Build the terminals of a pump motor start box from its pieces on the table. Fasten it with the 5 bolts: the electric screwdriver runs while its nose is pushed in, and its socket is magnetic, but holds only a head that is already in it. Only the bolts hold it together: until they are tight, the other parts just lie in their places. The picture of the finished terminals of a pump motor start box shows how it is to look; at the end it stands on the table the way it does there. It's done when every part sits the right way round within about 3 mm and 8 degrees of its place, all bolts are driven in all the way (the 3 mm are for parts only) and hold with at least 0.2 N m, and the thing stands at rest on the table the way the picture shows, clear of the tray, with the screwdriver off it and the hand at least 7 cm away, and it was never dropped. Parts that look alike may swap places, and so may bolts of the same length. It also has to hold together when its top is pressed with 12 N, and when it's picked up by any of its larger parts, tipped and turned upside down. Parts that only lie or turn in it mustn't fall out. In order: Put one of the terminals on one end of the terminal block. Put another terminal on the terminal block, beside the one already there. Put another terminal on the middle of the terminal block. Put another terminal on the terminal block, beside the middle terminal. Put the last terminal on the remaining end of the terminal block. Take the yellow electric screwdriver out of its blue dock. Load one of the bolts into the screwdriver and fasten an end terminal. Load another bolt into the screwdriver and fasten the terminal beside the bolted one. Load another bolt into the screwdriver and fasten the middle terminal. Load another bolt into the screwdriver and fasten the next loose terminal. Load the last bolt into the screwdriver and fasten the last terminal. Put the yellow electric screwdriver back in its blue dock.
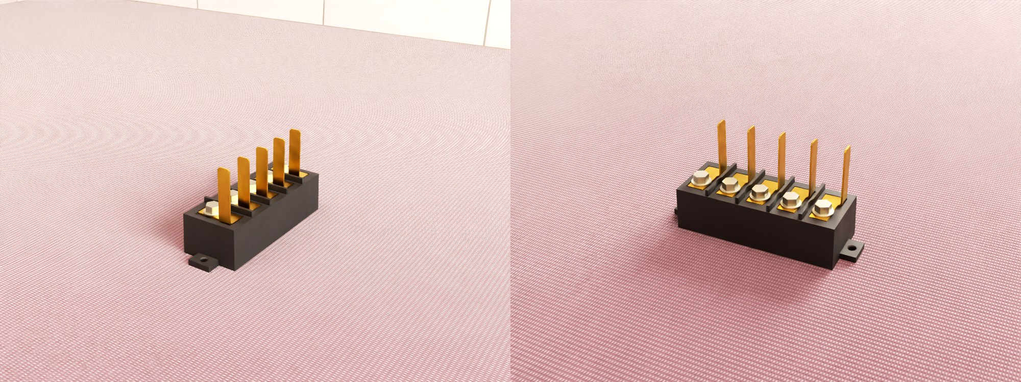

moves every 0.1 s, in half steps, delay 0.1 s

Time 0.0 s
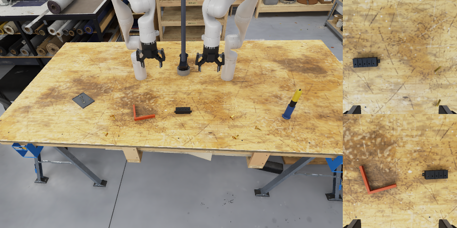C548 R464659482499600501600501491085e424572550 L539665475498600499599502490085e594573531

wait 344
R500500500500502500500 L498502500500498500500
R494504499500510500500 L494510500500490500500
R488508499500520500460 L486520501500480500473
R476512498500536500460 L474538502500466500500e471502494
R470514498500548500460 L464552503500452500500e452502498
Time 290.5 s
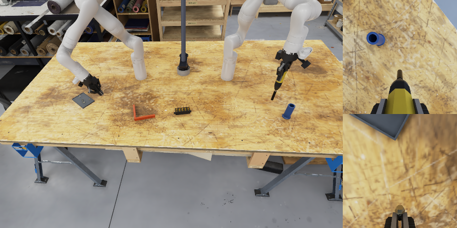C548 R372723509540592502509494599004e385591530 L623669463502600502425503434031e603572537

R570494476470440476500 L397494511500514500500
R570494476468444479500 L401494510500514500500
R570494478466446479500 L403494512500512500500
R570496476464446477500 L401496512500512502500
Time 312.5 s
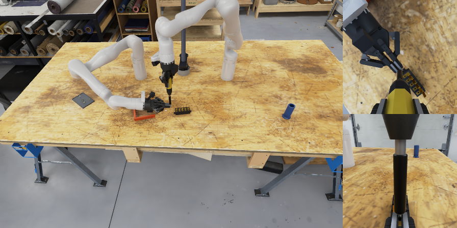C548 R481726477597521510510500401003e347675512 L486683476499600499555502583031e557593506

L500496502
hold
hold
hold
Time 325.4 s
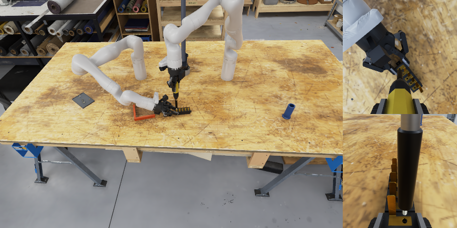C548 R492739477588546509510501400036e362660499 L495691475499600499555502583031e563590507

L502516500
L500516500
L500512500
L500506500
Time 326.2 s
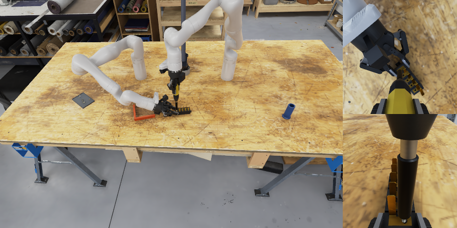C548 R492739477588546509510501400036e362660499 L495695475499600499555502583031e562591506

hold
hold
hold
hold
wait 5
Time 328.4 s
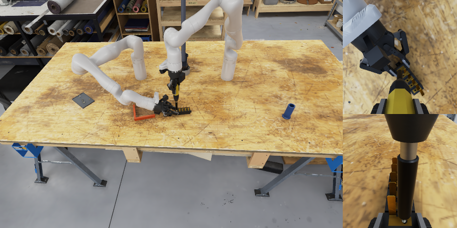C548 R492739477588547509509501400036e362659499 L495695475499600499555502583031e562591506

hold
hold
hold
hold
hold
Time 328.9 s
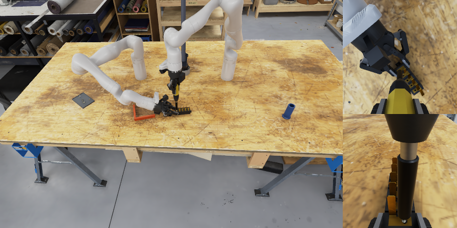C548 R492739477588547509509501400036e362659498 L495695475499600499555502583031e562591506

hold
hold
hold
hold
hold
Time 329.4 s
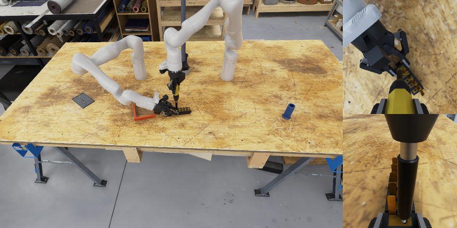C548 R492739477588547509509501400036e362659499 L495695475499600499555502583031e562591506

hold
hold
hold
hold
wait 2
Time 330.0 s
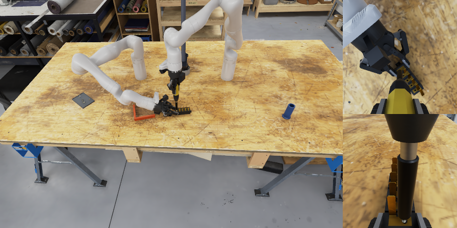C548 R492739477588547509509501400036e362659498 L495695475499600499555502583031e562591506

hold
hold
hold
hold
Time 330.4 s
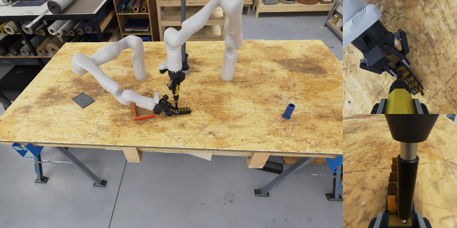C548 R492739477588547509509501400036e362659498 L495695475499600499555502583031e562591506

hold
hold
hold
hold
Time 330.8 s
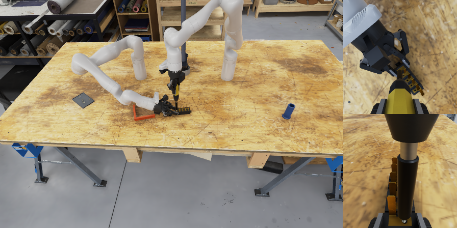C548 R492739477588547509509501400036e362659498 L495695475499600499555502583031e562591506

hold
hold
hold
hold
L500508500
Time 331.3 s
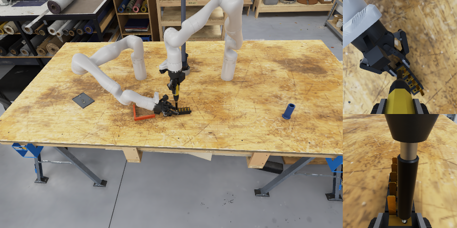C548 R492739477588547509509501400036e362659499 L495695475499600499555502583031e562591506

L500510498
L500512498
L500514500
L502516502
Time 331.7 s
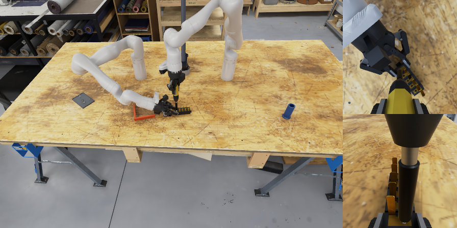C548 R492739477588547509509501400036e362659498 L495697475499600499555501583031e562592505

L500506500
L500512500
L500512500
L500512502
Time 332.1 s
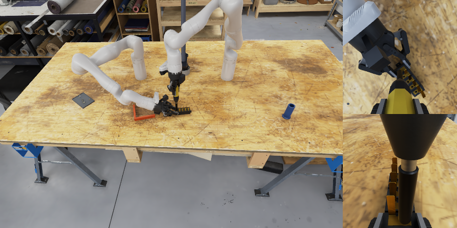C548 R492739477588547509509501400036e362659498 L495697475499600499555501583031e561592505

hold
hold
L502510500
hold
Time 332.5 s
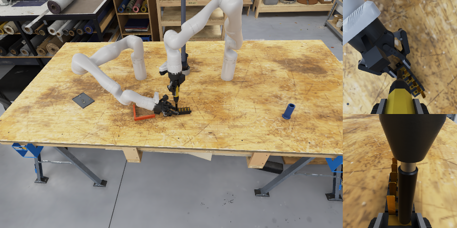C548 R492739477588547509509501400036e362659498 L495697475499600499555502583031e561592505

hold
L500512502
hold
hold
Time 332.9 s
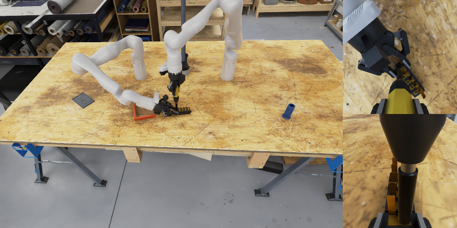C548 R492739477588547508509501400036e362659498 L495698475499600498555502583031e561592505

hold
L502510500
L502512500
hold
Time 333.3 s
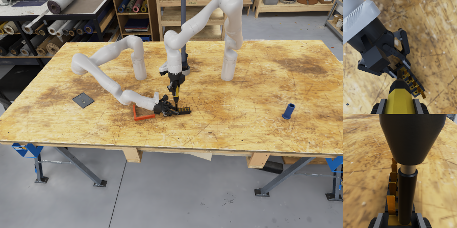C548 R492739477588547508509501400036e362659499 L495698475499600499555502583031e561592505

hold
hold
L500512502
hold
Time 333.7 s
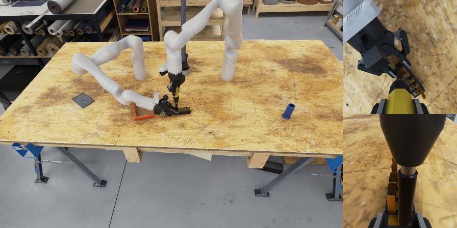C548 R492739477588547508509501400036e362659499 L495698475499600499555502583031e561592505

hold
hold
L502512500
hold
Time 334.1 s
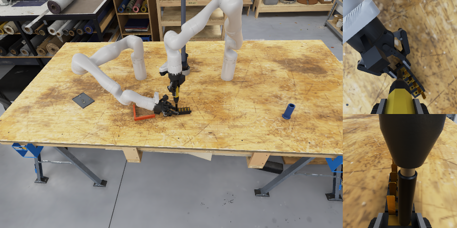C548 R492739477588547508509501400036e362659499 L495698475499600498555502583031e561592505

hold
L500512502
hold
hold
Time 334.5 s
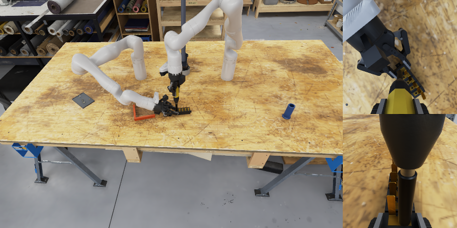C548 R492739477588547508509501400036e362659499 L495699475499600498555502584031e561592505

hold
hold
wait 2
Le487494515
hold
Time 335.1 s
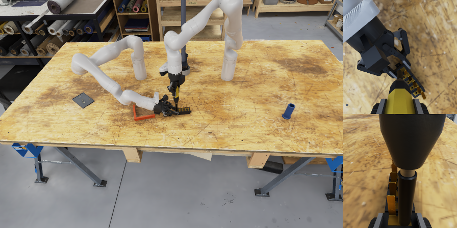C548 R492739477588547508509501400036e362659499 L495699475499600498555502583031e561591506

hold
hold
hold
hold
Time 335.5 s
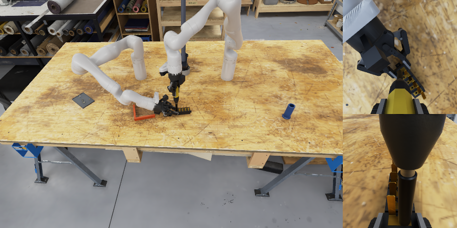C548 R492739477588547508509501400036e362659498 L495699475499600498555502583031e560591507

hold
hold
hold
hold
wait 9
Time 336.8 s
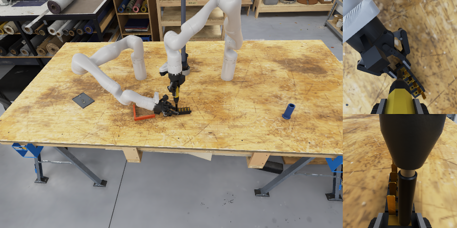C548 R492739477588547509509501400036e362659498 L495699475499600498555502583031e560591507

hold
hold
hold
hold
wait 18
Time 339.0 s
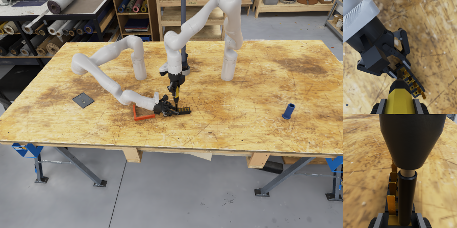C548 R492739477588547509509501400036e362659498 L495699475499600498555502583031e560591507

hold
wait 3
L500508500
L500506500500500500500
L498502500
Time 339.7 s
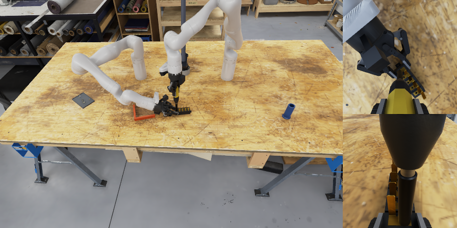C548 R492739477588547509509501400036e362659498 L495698475499600499555502583031e560591507

L496498500
L496494500500500498500
L496494500
L498488500
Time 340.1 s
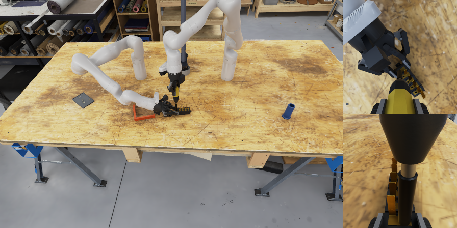C548 R492739477588547509509501400036e362659499 L494698475500600499555501584031e559591507

L498484500
L498482498
L498488500
hold
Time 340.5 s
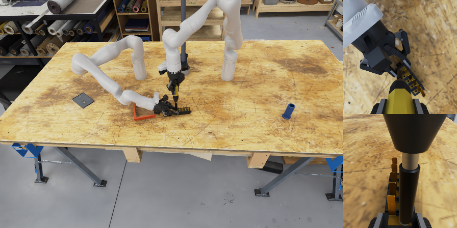C548 R492739477588547509509500400036e362659498 L494695475500600498555501584031e559591508

hold
hold
hold
hold
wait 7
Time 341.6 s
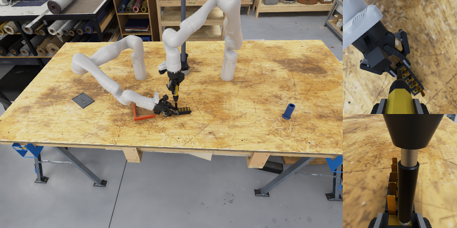C548 R492739477588547509510500400036e362659498 L494695475500600499555501584031e559591508

hold
hold
hold
hold
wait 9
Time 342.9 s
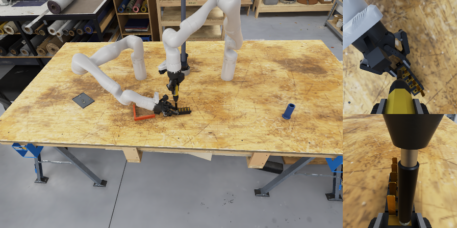C548 R492739477588547509510500400036e362659498 L494695475500600499555501584031e559591508

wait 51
L500494500
L500486498
R500508502500500500505 L500476498
L500464500
L500462500
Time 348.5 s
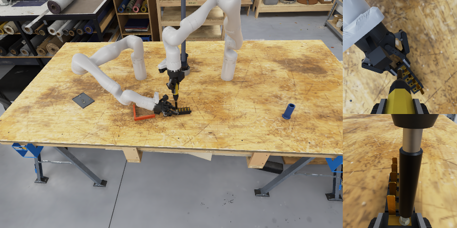C548 R492739477588547509509500400036e362659499 L494691475500600499555501584031e560590509

L500468500
R502506502500500502518 L500482500
L500492502500500498500
R502498502500498500500
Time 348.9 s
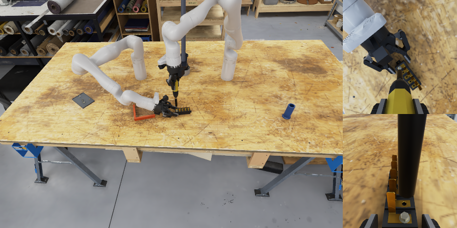C548 R493740477587548509509501400054e363659498 L494687475500600499555501584031e560589510

hold
R500498500
hold
R498496500
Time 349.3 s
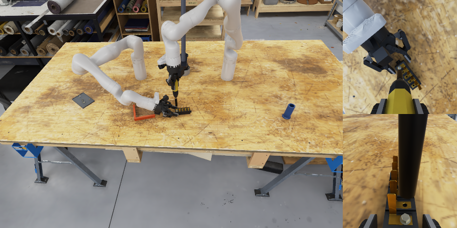C548 R493740477587548509510501401054e363659498 L494687475501600498555501584031e560589510

R492492499
R480482498
R464474497502502500500
R450472500510508503500
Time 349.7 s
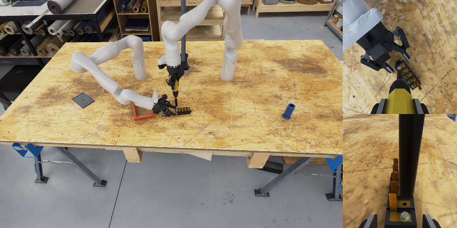C548 R489736477587548509509501400054e360655501 L494687475501600498555501584031e560589510

R438472507525514508500
R431474514537522513460
R421478519549532516460
R420480523556538517460
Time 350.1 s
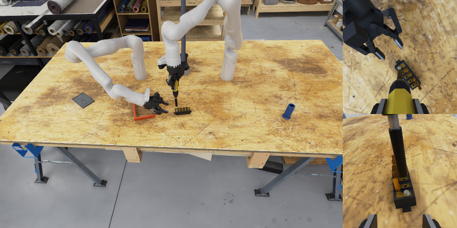C548 R474731480584553508493526404051e357640509 L494687475501600499555501584031e560589510

R418482523558540519460
R420484523558542519481
R418484523558544519500
R418486525556544519500
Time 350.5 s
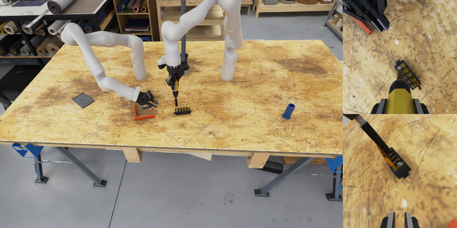C548 R457727484579561506460559429010e360620519 L494687475501600499555501584031e560589510

R418486525554546522500
R416490523552548522500
R416492523552550520500
R416496525550552520500
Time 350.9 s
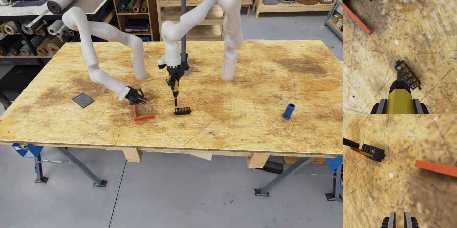C548 R440725489571570505433570474010e368604527 L494687475501600499555501584031e560589510

R418496523548552520500
R420496523546552518500
R420496523544552518500
R420496523542554519500
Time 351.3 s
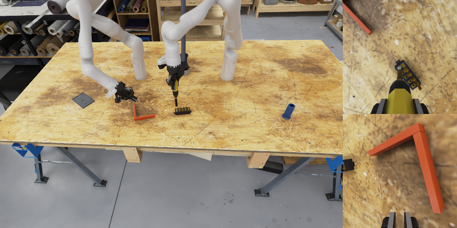C548 R422724494563577503425561525010e376595532 L494687475501600499555501584031e560589510

R422496523542554519500
R422498523540554519500
R424496522536554517500
R422498523534556517500
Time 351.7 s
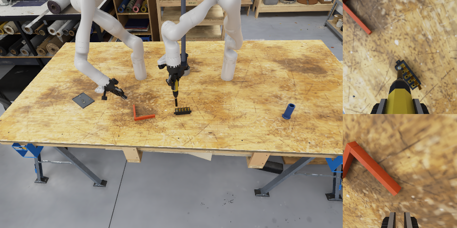C548 R406723499554584502438539568010e382590534 L494687475501600498555501584031e560589510

R420498523534556517500
R421500521534556517500
R421500521532558517500
R419502521530562518500
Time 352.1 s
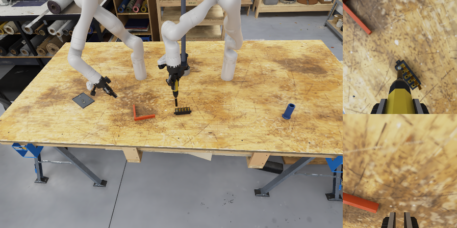C548 R389723503544590501470514594010e386588534 L494687475501600498555501584031e560589510

R420504523528562518500
R422504523528564518500
R419502521526564518500
R420502523524566518500
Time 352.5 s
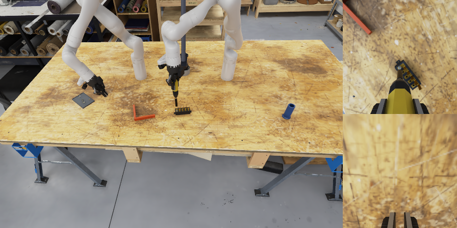C548 R370723508532595501522492597010e388588533 L494687475501600498555501584031e560589510

R422502525521566516500
R418500525519568516500
R414500523519570516500
R416504523517572517500
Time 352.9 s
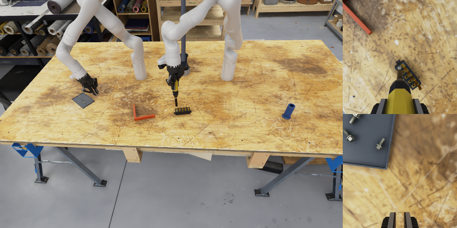C548 R355723513523597501562485577010e388589530 L494687475501600498555501584031e560589510

R417510521515570517500
R420514525511570517500
R420516525509572517500
R418518525507572517500
